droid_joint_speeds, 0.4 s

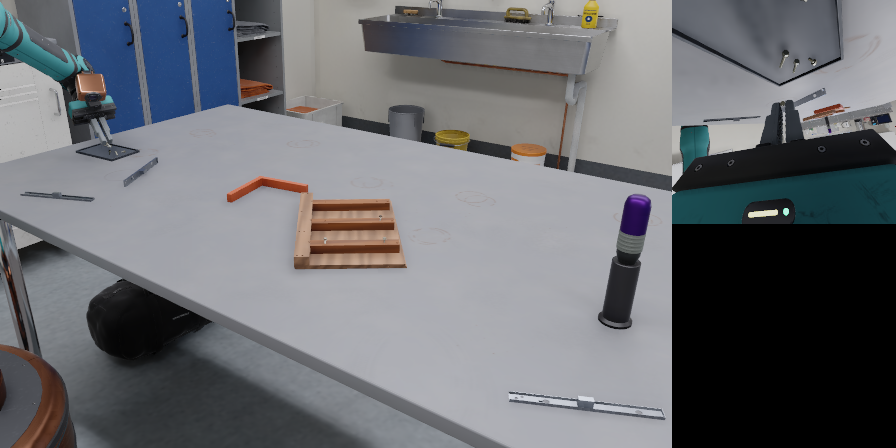R joints -51 21 97 -33 100 143, 556 430 54, 8 -76 -65, 100 8 3, 6. Base. Camera 207 -1269 526, 49 77 -41, 85 -53 -1

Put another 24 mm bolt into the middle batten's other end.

[0.34, -0.29, 0.27, 0.07, -0.47, -0.14, 1.00, 0.000, 0.000, 0.000]
